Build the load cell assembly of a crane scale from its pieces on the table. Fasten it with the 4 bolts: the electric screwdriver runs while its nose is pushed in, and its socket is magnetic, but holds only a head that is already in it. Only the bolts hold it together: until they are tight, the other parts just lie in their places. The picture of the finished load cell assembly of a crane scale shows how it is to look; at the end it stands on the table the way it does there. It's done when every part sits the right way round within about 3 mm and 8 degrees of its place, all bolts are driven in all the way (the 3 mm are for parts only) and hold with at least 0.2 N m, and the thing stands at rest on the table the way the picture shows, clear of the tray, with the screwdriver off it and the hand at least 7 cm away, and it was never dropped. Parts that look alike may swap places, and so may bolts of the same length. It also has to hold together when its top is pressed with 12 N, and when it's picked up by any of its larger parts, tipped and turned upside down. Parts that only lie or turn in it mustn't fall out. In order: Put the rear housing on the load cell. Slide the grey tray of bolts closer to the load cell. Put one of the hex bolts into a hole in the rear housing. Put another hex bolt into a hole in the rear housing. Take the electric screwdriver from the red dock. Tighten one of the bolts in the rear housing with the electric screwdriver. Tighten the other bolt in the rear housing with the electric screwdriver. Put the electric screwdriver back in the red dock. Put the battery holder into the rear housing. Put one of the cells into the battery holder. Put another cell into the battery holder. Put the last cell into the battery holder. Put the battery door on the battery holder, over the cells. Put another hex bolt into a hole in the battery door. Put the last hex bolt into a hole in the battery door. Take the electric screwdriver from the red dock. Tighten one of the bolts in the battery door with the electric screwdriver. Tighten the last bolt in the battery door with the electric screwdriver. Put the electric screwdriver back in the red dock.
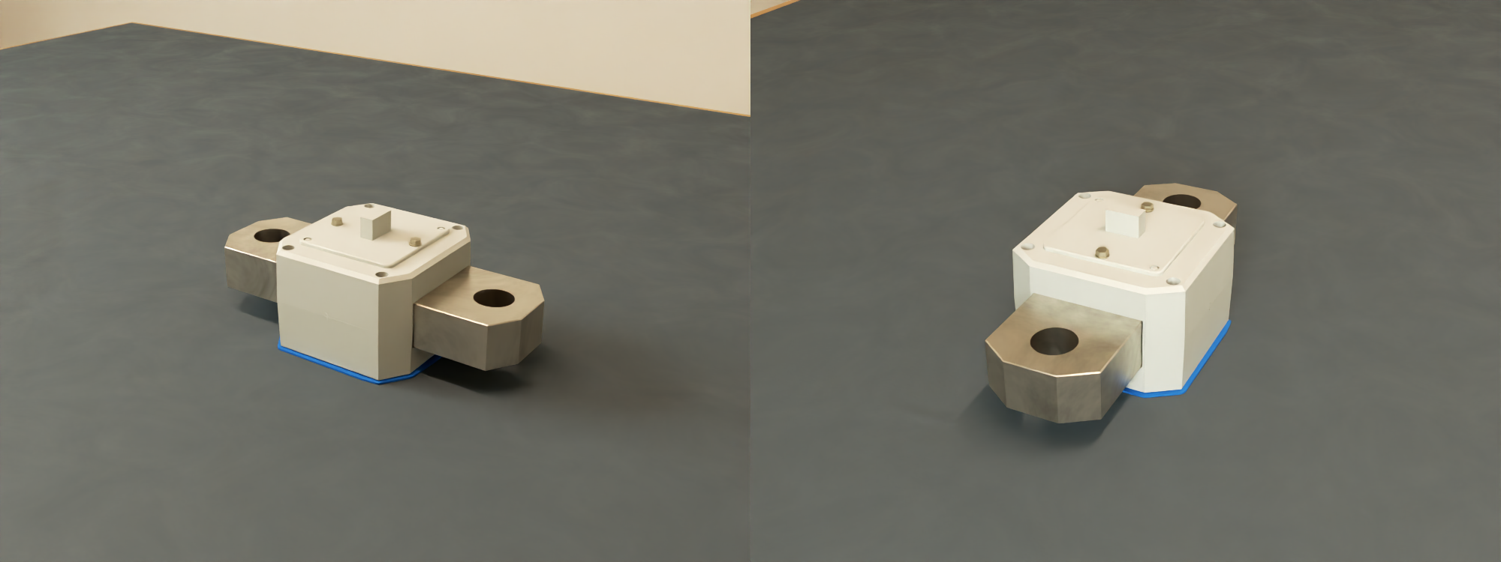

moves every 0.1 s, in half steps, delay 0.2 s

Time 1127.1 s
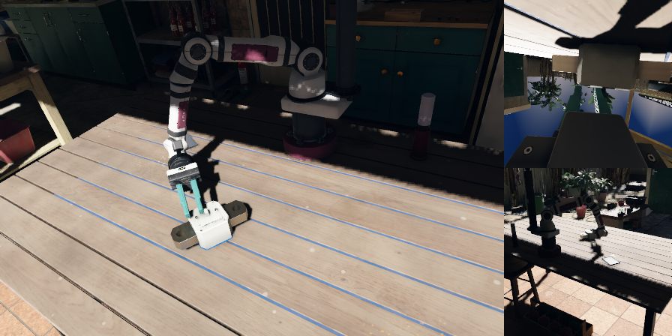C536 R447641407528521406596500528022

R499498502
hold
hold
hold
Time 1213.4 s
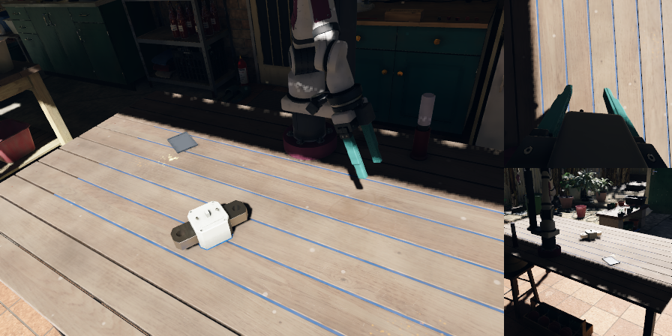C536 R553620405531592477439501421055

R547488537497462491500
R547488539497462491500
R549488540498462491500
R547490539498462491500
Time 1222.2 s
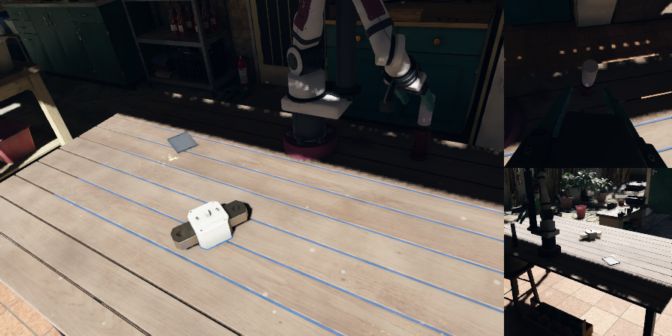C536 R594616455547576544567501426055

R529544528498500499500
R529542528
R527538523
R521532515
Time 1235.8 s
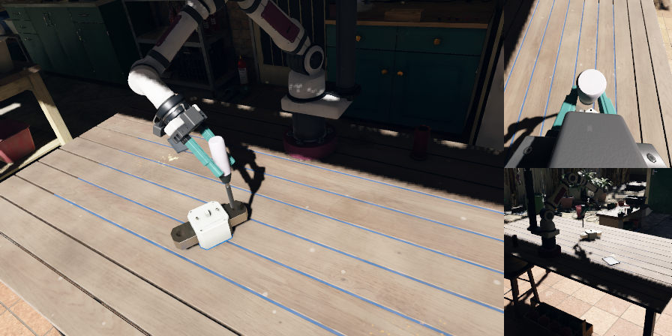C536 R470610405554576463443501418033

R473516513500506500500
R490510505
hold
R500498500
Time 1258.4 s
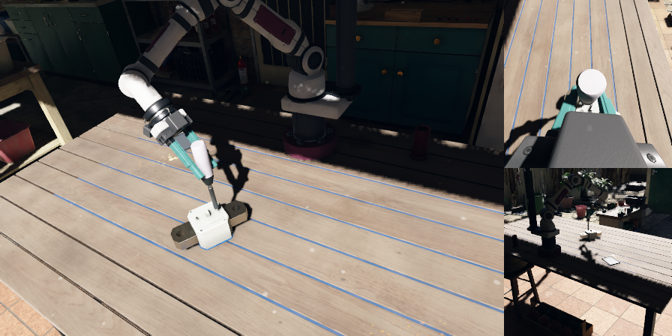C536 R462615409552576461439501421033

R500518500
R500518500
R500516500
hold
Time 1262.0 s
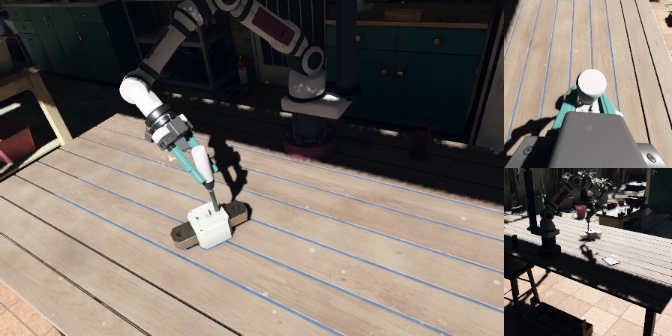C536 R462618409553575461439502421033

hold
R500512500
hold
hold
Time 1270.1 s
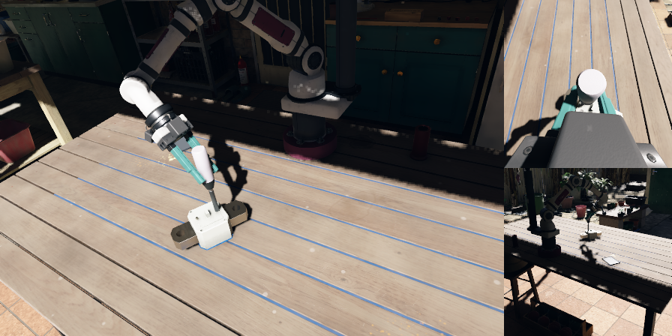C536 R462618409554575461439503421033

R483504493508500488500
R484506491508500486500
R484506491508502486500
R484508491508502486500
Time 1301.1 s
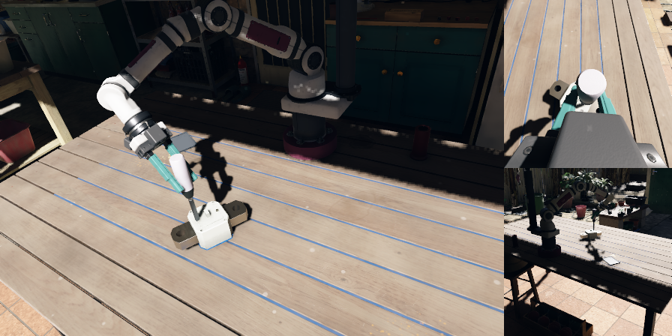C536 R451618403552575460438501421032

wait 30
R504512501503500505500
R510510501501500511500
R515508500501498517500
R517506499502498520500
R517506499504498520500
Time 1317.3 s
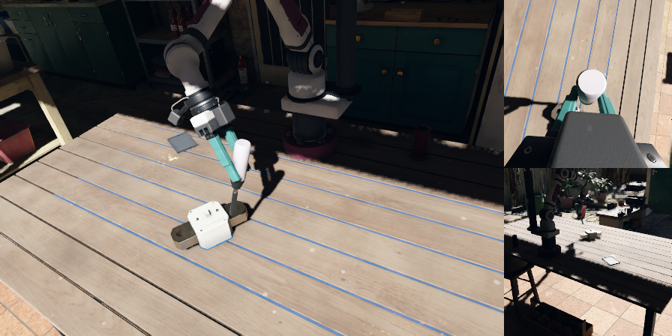C536 R488608393534589469458485411032

R612494494502476492500
R611492500502476492500
R611488506502476492500
R611488514502476492500
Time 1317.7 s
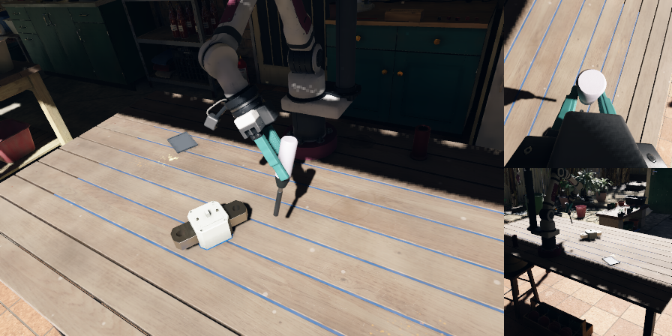C536 R511607391542588476473487405032

R611488519502476492500
R611492525502474492500
R610494531502474492500
R608492537504476493500
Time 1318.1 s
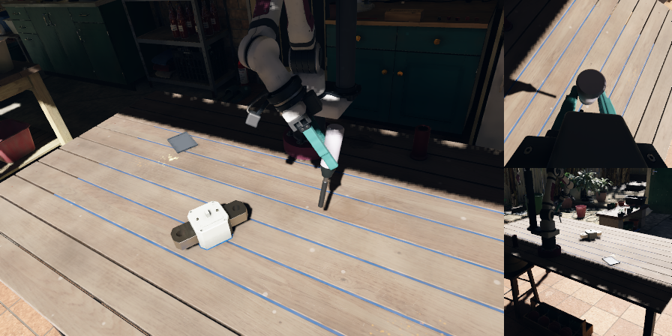C536 R534605395549586486490490401032

R604490542504476493500
R601490545504474493500
R596490550504472493500
R595492560504472493500
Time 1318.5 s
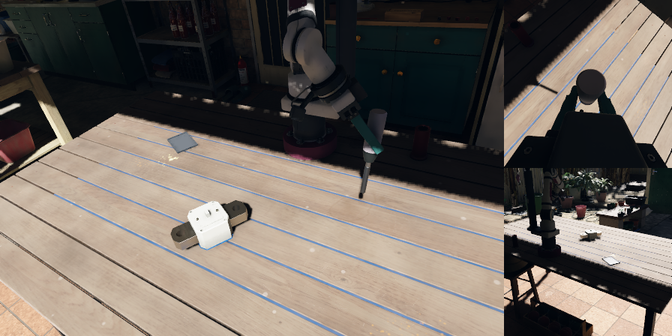C536 R556604403553584497507492401032

R594494568504474493500
R591496573506474493500
R585496578506472493500
R581494585506472493500
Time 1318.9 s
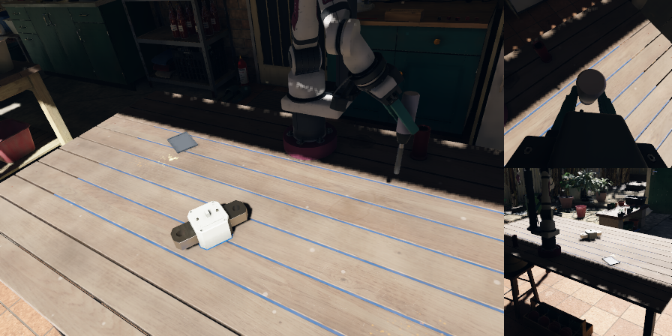C536 R576603416556583510526494403032

R574492587506472493500
R567494591508472494500
R559496595507472496500
R554494600507470496500
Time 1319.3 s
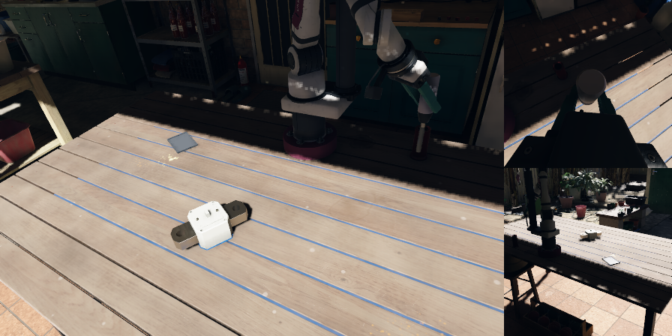C536 R591602434555580524544497410032

R549492602507470496500
R538498597507474496500
R526508587507478496500
R514516558507484498500
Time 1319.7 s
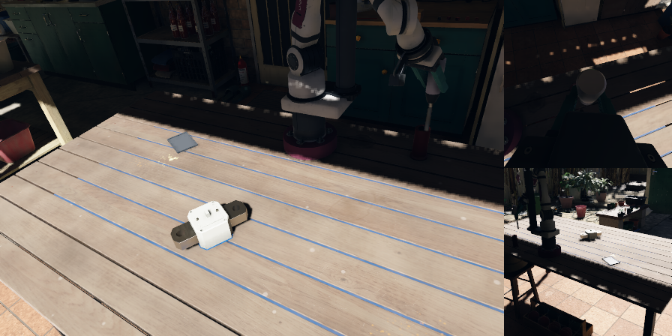C536 R601602455550578538561499421032

R505518531
R501514511
hold
hold
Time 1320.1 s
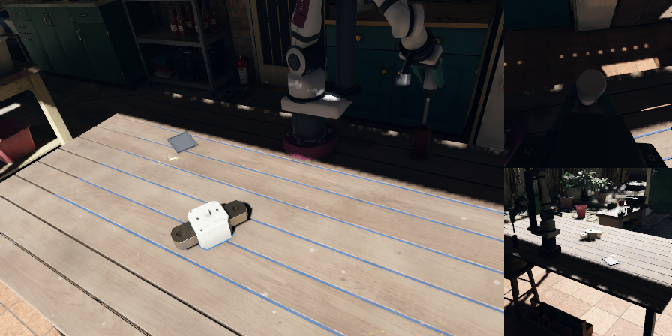C536 R603605463548576544567501425032

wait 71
R500502500
R499516502
R499532502
R500546500
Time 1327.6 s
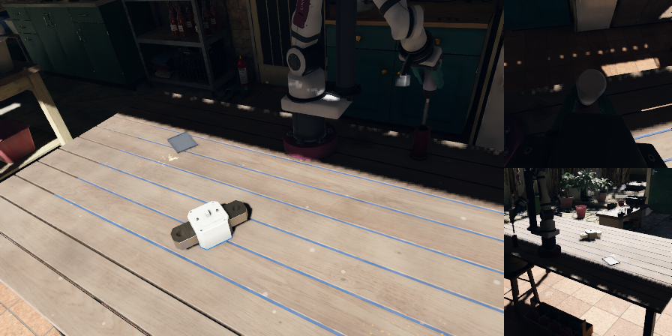C536 R603606463547576544567501425032

R500554500
R500560500
R500560500
R498556501
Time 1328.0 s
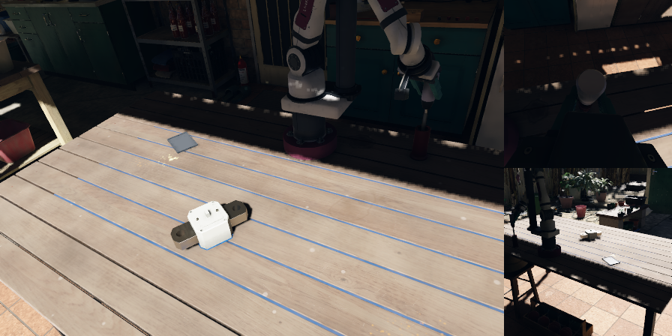C536 R603616463548576544567501426032

R498548501
R500534500
R500522500
R499514502
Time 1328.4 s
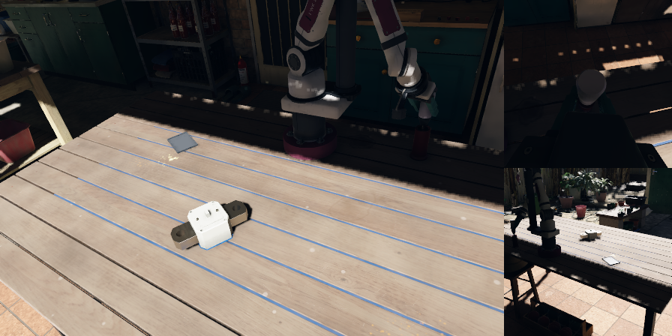C536 R603628464548576544567501425032

R499510502
R500506500
hold
hold
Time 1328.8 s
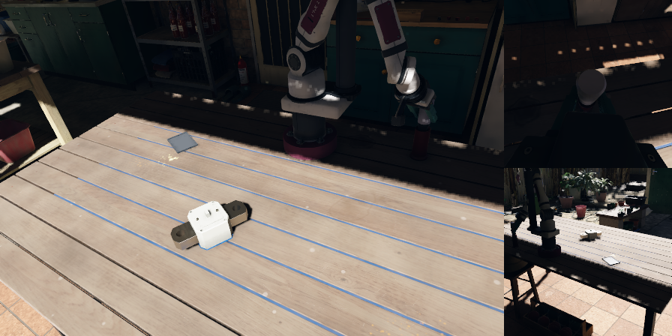C536 R603631464548577543567501425032

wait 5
R499500502500498500523
hold
hold
hold
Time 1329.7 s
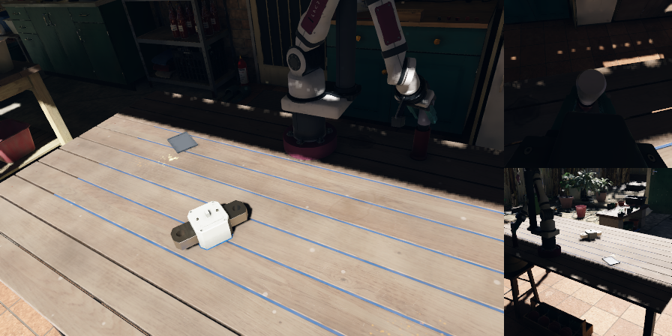C536 R603631464547577543567501426032

hold
hold
R497494497
R490482491
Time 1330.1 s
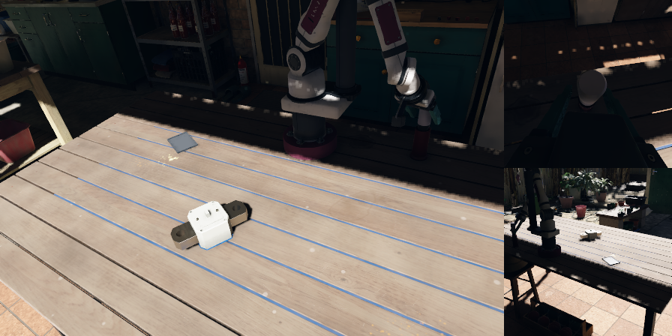C536 R603631464547577544567501426055

R484472485
R480468482
R479468481
R477468480
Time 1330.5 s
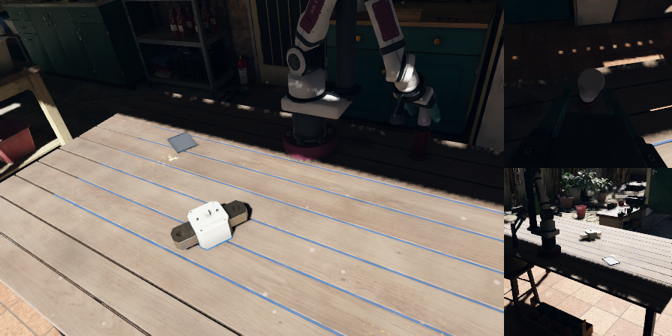C536 R601627462547577544567501426055

R477468480
R479468481
R478468483
R479470485
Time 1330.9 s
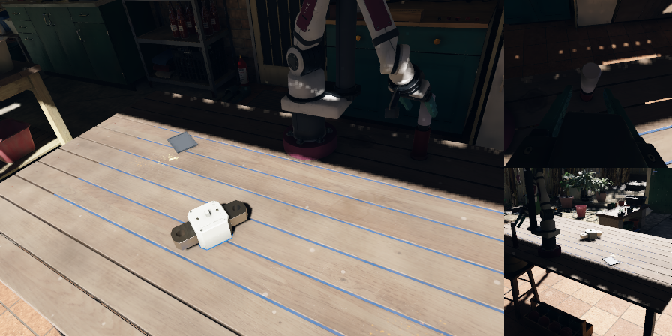C536 R596620457547577544567501426055

R484478489
R493490496
hold
hold
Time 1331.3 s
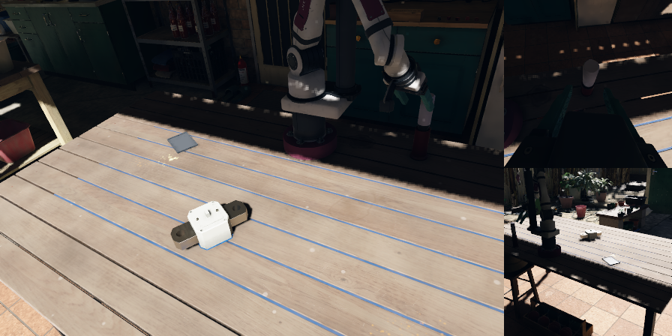C536 R592614455547576544567501426055

hold
hold
hold
hold
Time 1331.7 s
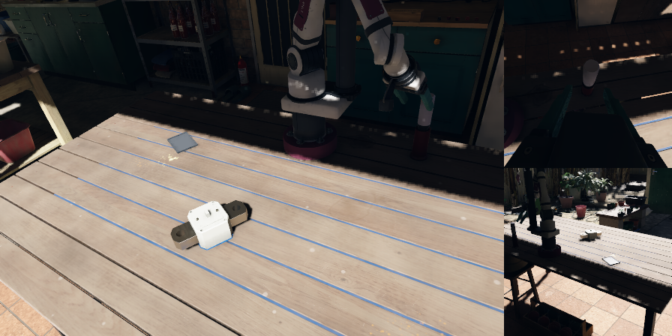C536 R592614455547577544567501426055

hold
hold
hold
hold
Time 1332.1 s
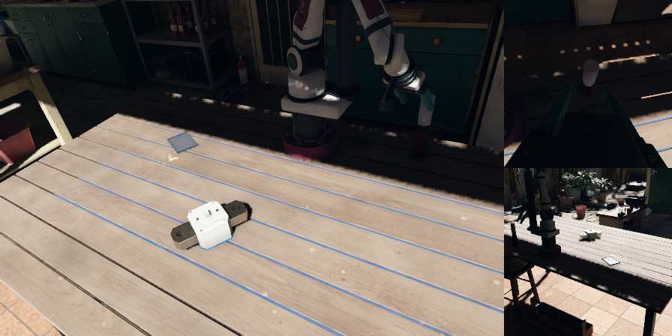C536 R592614455547577544567501426055

done
